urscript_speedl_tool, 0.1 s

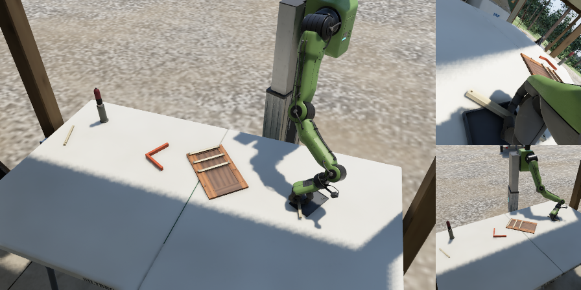R 327 1196 1016, -9 100 4, -99 -9 12, 0, tips 17 37 106, 19 52 108, 7 44 65, -10 42 57. Base. Camera 1197, -1 65 76, 100 1 0

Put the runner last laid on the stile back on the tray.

speedl(in_tool([0.000, 0.000, 0.000, 0.00, 0.00, 0.00]), a=5)
rq_move(255)
set_thumb([0.000, -0.013, 0.003])
set_index([0.002, 0.012, 0.001])
set_middle([0.000, 0.000, 0.000])
set_ring([0.000, 0.000, 0.000])
set_base([0.000, 0.000, 0.00])
